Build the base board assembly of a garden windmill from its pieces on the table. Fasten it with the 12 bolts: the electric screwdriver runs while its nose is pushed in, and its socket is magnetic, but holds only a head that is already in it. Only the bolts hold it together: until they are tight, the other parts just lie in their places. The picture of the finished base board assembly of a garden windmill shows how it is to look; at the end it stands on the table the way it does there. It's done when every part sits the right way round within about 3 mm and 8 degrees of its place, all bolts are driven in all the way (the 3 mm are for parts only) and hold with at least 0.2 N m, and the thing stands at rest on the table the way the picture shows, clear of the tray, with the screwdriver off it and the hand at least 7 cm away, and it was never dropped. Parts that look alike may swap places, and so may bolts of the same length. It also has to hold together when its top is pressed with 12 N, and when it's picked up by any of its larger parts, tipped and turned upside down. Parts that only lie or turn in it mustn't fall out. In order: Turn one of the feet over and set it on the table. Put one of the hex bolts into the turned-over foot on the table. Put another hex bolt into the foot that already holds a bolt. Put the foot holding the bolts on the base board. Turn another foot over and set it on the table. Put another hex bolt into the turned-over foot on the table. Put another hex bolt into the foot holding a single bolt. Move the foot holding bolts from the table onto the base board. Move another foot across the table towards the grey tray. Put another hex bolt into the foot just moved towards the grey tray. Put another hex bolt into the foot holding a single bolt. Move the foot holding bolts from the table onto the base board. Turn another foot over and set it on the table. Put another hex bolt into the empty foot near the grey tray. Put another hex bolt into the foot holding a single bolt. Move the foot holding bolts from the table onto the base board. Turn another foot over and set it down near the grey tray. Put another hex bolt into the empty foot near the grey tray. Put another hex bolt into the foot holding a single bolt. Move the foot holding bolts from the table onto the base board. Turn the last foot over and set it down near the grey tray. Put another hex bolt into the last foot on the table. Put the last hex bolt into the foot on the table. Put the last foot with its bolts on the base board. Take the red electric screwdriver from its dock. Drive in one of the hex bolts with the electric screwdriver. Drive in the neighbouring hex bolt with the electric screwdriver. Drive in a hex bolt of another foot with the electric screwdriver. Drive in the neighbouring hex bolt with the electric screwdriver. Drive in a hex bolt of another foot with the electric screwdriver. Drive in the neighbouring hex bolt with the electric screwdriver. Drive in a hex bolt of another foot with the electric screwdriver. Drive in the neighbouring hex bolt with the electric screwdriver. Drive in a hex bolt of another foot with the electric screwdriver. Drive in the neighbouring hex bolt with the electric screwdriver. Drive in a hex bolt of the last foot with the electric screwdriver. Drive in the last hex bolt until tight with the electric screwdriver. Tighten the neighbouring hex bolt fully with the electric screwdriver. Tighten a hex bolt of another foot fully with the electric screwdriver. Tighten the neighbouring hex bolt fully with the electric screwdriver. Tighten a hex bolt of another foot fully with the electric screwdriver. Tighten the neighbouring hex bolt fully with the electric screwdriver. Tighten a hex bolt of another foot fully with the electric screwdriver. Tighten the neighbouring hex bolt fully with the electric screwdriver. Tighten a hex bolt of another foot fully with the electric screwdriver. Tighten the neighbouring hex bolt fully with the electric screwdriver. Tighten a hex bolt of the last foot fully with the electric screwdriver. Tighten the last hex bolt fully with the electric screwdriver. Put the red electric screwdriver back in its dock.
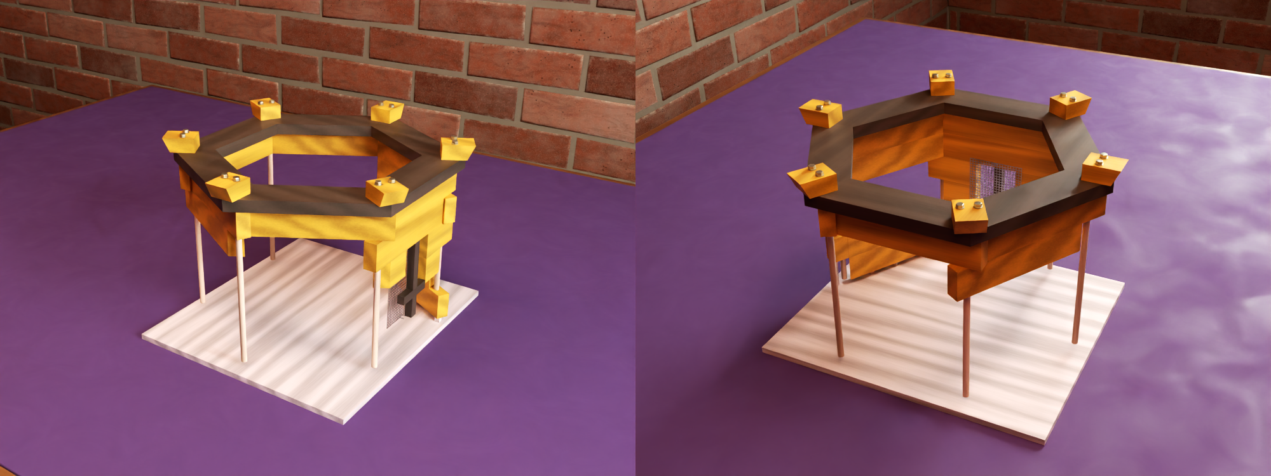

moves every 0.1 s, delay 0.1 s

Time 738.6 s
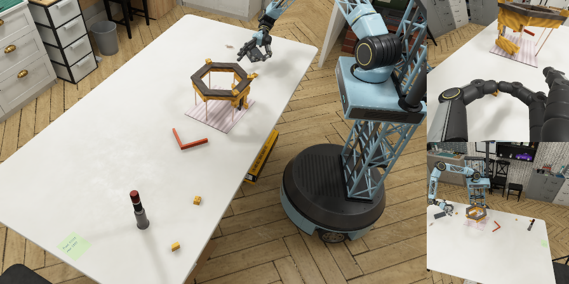C547 R563761651471542414404493529000t500487658i530600674m500509660r470600674e636640664

R502513482490520505500
R503520485491520505500
R502525489492519505500
R502525494494514505500
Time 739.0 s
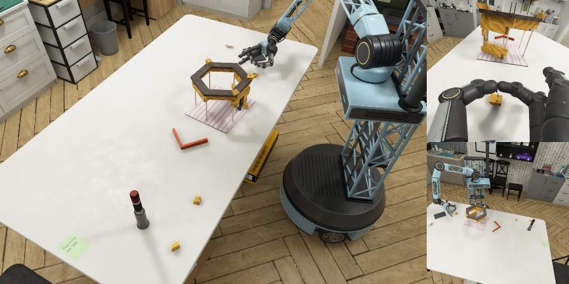C547 R563767645446528421416493554000t500487658i530600674m500509660r470600674e650646670

R502520498497508503500
R501513500499504501500
hold
hold
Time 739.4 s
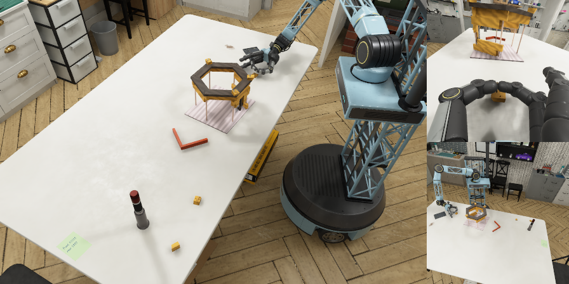C547 R563774644437522426423493564000t500487658i530600674m500509660r470600674e657656674

hold
hold
hold
R500500500
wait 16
R500500501
R499500503
R498500504
